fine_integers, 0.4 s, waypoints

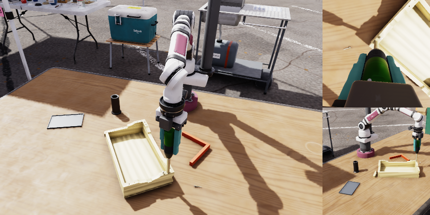R 509 74 168, 1 0 -100, -25 -97 0, 33. Camera 1044 201 688, -79 -23 -56, -29 96 2
50947,7430,16830,31162,-3951,125,3260

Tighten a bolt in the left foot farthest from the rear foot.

50947,7429,16416,31172,-4010,122,0
